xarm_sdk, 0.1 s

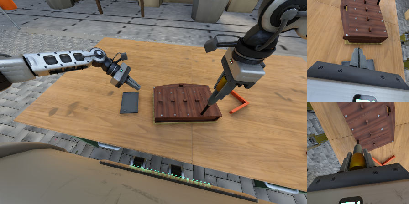R 376 -157 987, 1 -1 -100, 100 1 1, 34. L 449 163 864, 0 -74 -67, -100 0 0, 2. Base. Head 11 55. Camera 110 14 1243, 57 11 -82, 20 -98 0
right.set_servo_cartesian([375.6, -156.6, 987.0, 179.7, 0.5, 90.5])
right.set_gripper_position(263)
left.set_servo_cartesian([449.2, 163.2, 863.8, 180.0, -47.6, -90.2])
left.set_gripper_position(13)
base.move(0.0, 0.0, 0.0)
head.move(11.3, 54.8)

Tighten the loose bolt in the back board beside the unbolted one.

right.set_servo_cartesian([375.7, -156.7, 992.0, 179.8, 0.0, 93.0])
right.set_gripper_position(190)
left.set_servo_cartesian([449.6, 163.2, 863.5, 179.9, -47.6, -90.1])
left.set_gripper_position(0)
